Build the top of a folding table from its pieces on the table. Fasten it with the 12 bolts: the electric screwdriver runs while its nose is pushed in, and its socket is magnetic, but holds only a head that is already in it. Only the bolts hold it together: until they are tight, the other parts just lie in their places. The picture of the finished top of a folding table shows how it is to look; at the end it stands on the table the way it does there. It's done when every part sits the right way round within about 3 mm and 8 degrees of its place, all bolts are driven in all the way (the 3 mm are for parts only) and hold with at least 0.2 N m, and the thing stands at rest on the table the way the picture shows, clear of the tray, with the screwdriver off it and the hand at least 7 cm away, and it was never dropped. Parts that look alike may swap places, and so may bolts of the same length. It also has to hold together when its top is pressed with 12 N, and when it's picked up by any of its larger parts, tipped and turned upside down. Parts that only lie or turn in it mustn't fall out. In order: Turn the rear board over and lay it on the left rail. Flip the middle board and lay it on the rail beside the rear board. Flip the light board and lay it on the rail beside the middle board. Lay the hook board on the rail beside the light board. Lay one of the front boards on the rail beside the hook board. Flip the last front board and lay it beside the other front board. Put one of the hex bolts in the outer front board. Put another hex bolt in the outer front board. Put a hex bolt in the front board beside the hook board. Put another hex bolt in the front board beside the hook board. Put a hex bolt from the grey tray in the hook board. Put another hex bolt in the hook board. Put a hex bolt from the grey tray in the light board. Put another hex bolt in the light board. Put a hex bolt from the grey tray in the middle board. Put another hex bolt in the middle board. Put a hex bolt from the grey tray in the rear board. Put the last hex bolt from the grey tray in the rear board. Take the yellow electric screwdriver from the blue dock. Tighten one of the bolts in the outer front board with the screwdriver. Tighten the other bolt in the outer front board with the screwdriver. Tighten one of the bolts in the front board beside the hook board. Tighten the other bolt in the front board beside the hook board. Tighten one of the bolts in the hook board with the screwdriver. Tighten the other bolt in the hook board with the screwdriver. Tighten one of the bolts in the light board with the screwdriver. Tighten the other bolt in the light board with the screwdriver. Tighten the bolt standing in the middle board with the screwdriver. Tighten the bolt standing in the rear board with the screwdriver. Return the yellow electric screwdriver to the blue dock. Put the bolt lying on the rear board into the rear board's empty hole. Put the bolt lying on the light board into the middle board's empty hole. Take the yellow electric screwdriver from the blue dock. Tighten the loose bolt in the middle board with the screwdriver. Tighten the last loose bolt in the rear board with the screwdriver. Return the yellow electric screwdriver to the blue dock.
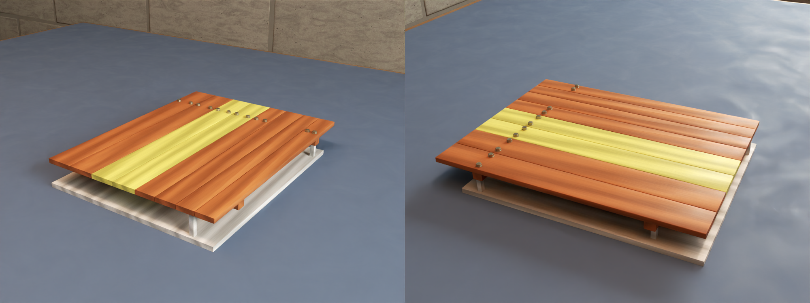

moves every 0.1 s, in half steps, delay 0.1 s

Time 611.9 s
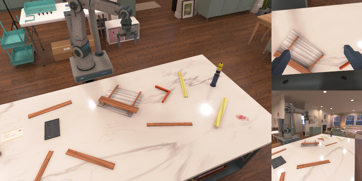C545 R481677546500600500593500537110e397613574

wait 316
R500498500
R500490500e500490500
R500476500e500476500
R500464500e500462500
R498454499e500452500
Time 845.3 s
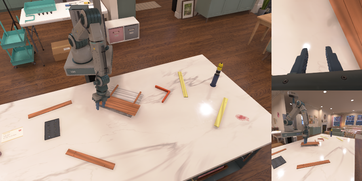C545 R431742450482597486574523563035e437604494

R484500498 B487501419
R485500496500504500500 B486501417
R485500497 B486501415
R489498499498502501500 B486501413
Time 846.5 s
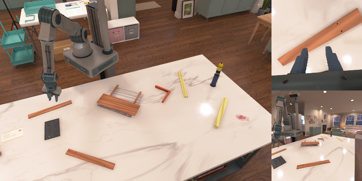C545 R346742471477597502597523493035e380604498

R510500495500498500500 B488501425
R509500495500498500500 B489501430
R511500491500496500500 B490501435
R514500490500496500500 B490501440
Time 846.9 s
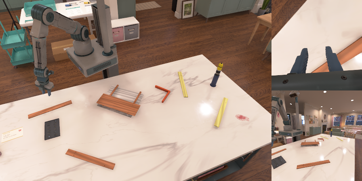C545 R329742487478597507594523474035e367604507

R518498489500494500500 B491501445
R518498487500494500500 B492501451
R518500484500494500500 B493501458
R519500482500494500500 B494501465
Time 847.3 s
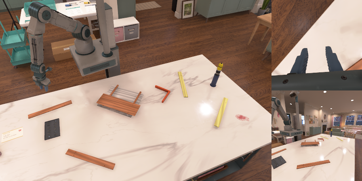C545 R321742498479597509590523464035e360604514

R520500482500494500500 B496501472
R520500482500494500500 B497501478
R517500481500494500500 B498501484
R519500481500494500500 B499501491
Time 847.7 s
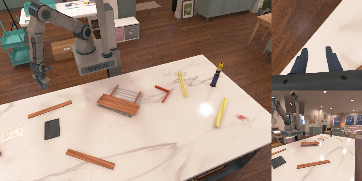C545 R320742501480597510589523461035e359604517

R521500481500494500500 B498501498
R518500483500494500500 B493501500
R514500488 B485501501
R510498495 B477501502
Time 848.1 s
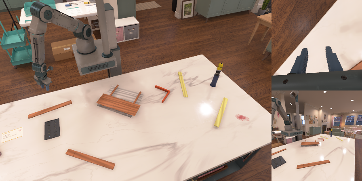C545 R324742499479597509590523463035e362605517

R507500496500498500500 B469500505
R508500494 B463500507
R507500496500498500500 B456500508
B450500507
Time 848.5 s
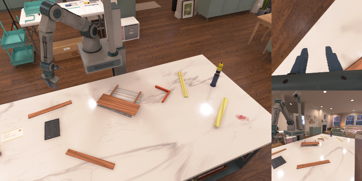C545 R338742504479597509590523464035e374605521

B444499507
B440499506
R500498500 B436499505
R497498503 B432499504
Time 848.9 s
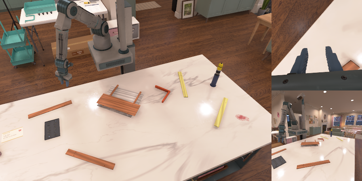C545 R360742512479597509591523465035e395605529

B428499504
R499500504 B426499503
B425499503
R497500503 B425499502
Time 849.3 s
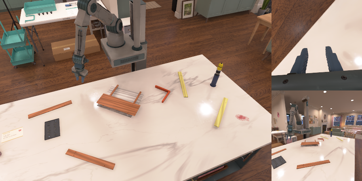C545 R388742523479597509591523465035e423605540

B426499501
R497500503 B427499500
R497500503500502500500 B428499500
B431499500
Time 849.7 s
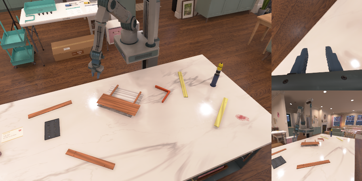C545 R417742535479597509591523466035e451605552

B434499499
R497500501 B439499499
B444499499
B449499499
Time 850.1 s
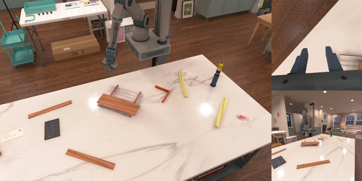C545 R442742546479597509591523466035e477605563

B455500498
B461500498
B469500499
B476500500
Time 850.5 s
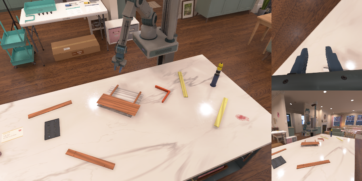C545 R458742553479597509591523465035e495604571

R501500496 B484500500
B491500500
B497500502
R501502498 B502500507
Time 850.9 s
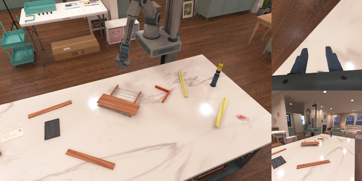C545 R464742555479597509591523465035e502604574

R509500492498496499500 B505500514
R518500485498494499500 B506500523
R523500482500494500500 B508500531
R524500481502494501500 B510500537
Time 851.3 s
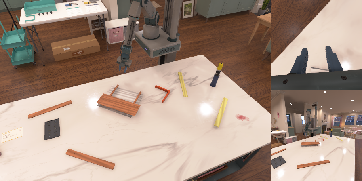C545 R468742549479598507593522472035e504604572

R522500483500492500500 B512500543
R521500485500492500500 B514500549
R521500488500494500500 B516500555
R521500488500494500500 B518501561
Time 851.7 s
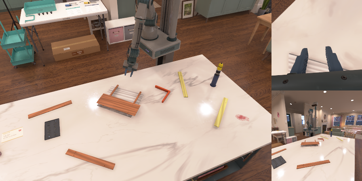C545 R481742535478597503597523488035e512605564

R521500491500494500500 B519501567
R521500492500494500500 B521501572
R520500492500496500500 B522501576
R518500493500496500500 B523502580
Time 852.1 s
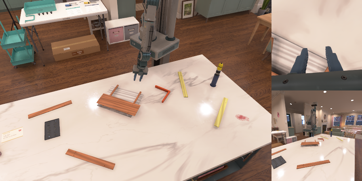C545 R501742520477597498597523511035e524605556

R518500497500496500500 B524502585
R517500500500496500500 B525502587
R513500499500496500500 B525502588
R507500499 B526502590
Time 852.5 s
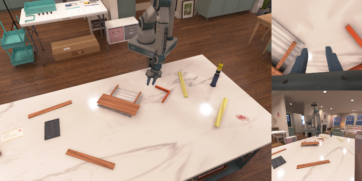C545 R527742508479597493591523536035e539605549

R507498500 B526502591
R506500501 B526503591
R503500501500498500500 B526503591
B526503589
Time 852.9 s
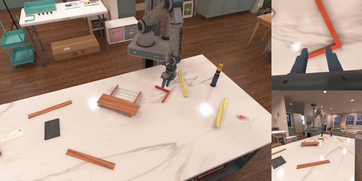C545 R554742503481597487578523559035e555605546

R496500500500500500500 B526503586
R493500498500502500500 B525502583
R491500496500504500500 B524502580
R491500494 B523502577
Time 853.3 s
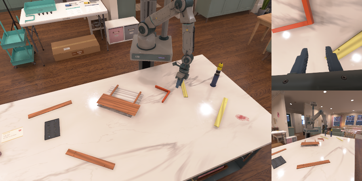C545 R579742504485597483561523576035e570605546

R491500493500502498500 B522502574
R489500493500502500500 B520502569
R488498492500504500500 B519502564
R486498489500506500500 B517502559
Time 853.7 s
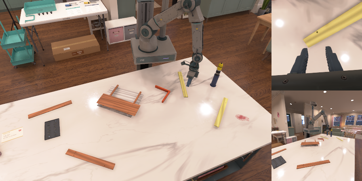C545 R599742508489597481545522586035e582605548

R485500487 B516502552
R482500484500506500500 B514502546
R483500483500506500500 B512501540
R483500482500506500500 B510501533
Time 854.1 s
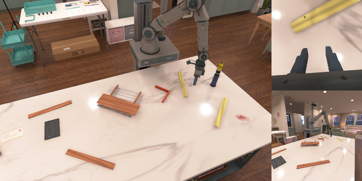C545 R610742512491597480536522591035e590605549

R484500482498506500500 B508501527
R484500482500506500500 B506501521
R484500483500506500500 B504501514
R483498480500506500500 B502501507
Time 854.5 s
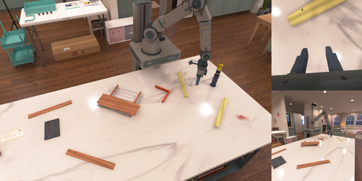C545 R614742512492597479533523592035e594605549

R481498480500506500500
R484500483500506500500
R489500488
hold
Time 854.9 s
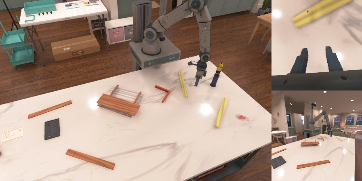C545 R611742508491597479536523590035e593605547

hold
R498500499
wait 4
B500500500
hold
hold
E492502
E469506
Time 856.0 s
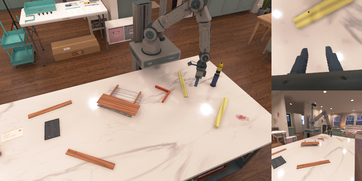C545 R611742508491597479536523590035e593605546

E441512
E421515
E423515
E447510
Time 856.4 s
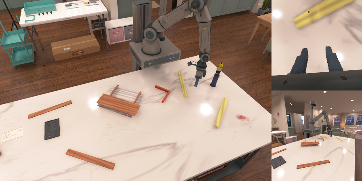C545 R611742508491597479536523590035e593605546

hold
hold
hold
hold
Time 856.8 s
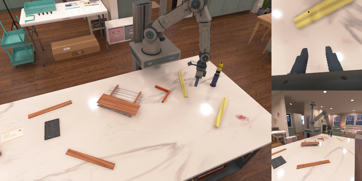C545 R611742508491597479536523590035e593605546

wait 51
R500492500
R500478500500502500500
R496466498502508500508
R488464497504518498500
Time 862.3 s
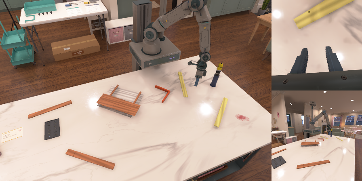C545 R611740508491597479537523590035e592603547

R481470493504526498500
R479486492506530498500
R481500491506532496503
R481508489506532496500
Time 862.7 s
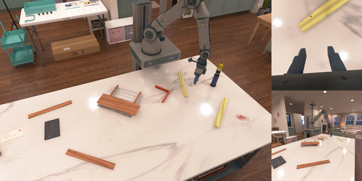C545 R608734507489598484551520584043e586599544

R481512491504532496500
R483514489504532496500
R483514491504532496500
R483512491506532496500
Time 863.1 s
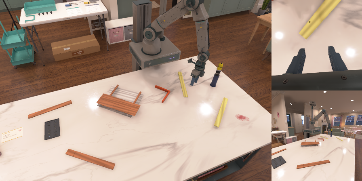C545 R604737505489599489570515570046e584600540

R483512491504532496505
R483512489504532496500
R483510491504530494500
R483510491504530494500
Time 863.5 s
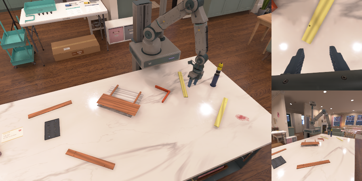C545 R601739503490599495585511552051e583602535

R483510491502532494500
R483512491502532494500
R483512491502532494507
R483512489502532494500
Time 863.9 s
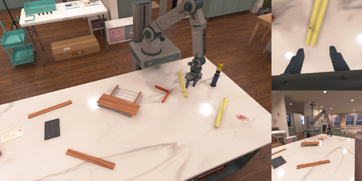C545 R597742501494600498595506532051e580602530

R485514489502532494500
R483520489502532494500
R485526491500526494500
R492532495500516496500
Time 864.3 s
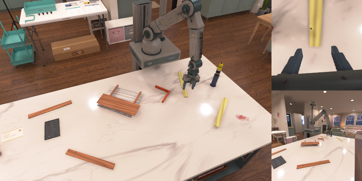C545 R594745499498600500600502508058e577604525

R498530498500508498500
hold
hold
hold
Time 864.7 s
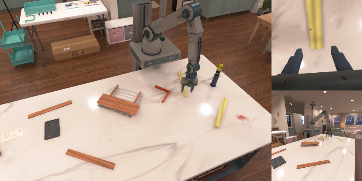C545 R593750498500600500600500500058e578608521

hold
hold
hold
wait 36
R500502500500500500496
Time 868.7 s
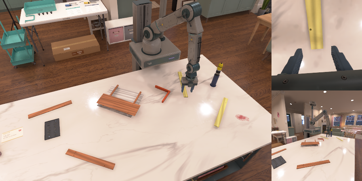C545 R593750498500600500600500501058e577608521

R500512500
R500524498500500500496
R498536498500500502496
R498540498498500502496
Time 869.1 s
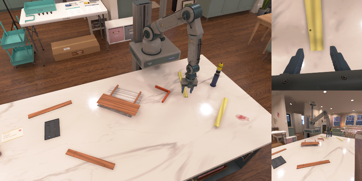C545 R593753498500600500600500501050e578610519

R500534500498500500496
R502524500500500500496
R500518500500500500495
R500516500
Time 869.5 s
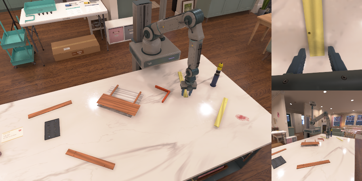C545 R593760498499600500600501501041e581616517

hold
R498504500
R498500500
hold
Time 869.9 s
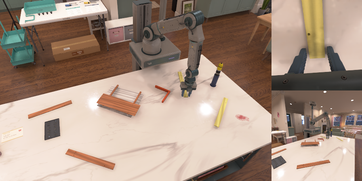C545 R593762498499600499600501501041e582618516

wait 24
R500500500500500500497
hold
R500500500500500500497
hold
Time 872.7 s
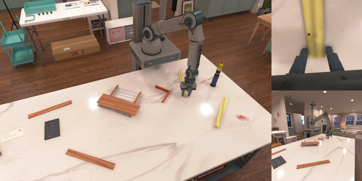C545 R593762498499600499600501501038e582618516

R500500500500500500497
hold
R500500500500500500497
hold
hold
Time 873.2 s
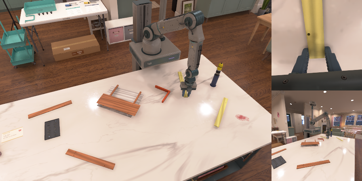C545 R593762498499600499600501501032e582618516

R500500500500500500496
R500500500500500500509
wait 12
R500494500
R498480502
R498464504
R498450506
R501440508502502498509
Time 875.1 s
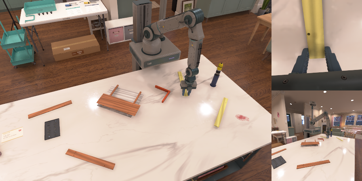C545 R593758498499600499600501501032e581614518

R499430512
R499422514
R500412522
R502408526
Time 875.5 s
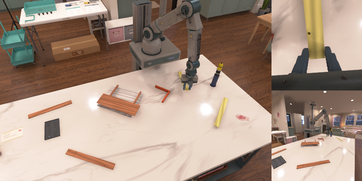C545 R593744500500600500600500500032e575603525

R502406528
R502408532
R499408536
R497410540
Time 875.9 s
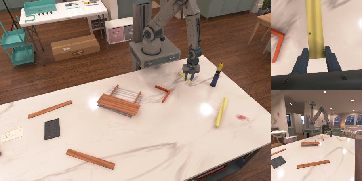C545 R593724506500600500600500500032e568589540

R498412546
R500416552
R502418556
R500420556
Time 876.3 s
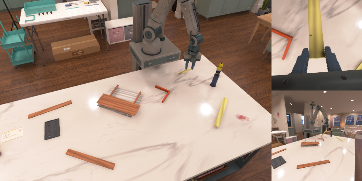C545 R593706516500600499600500500032e556578556

R500422552
R502428546
R501444536
R502462524
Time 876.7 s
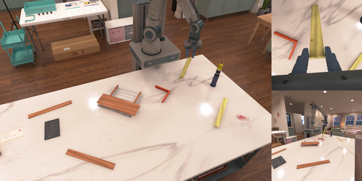C545 R593689527500600499600500500032e541573568

R501482512
hold
hold
hold
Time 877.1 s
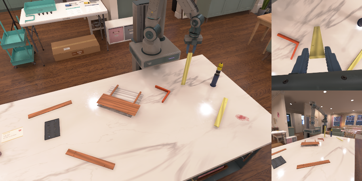C545 R593684530500600500600500500032e536572571

hold
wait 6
R499496492496502500500
R500492476492506501500
R500486454484512501500
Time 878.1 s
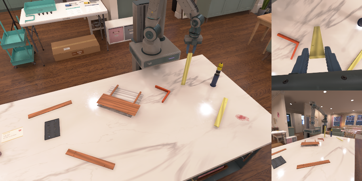C545 R593684529500600499600500499032e536572571

R499480432476518502500
R500482420472522502500
R499488414470522502500
R501500414468522506500
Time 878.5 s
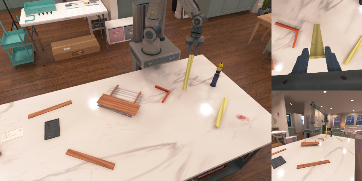C545 R593681517498599485599500488032e537572570

R501510416468522506500
R500518420469524508500
R496524422471524508500
R504528454475520508500
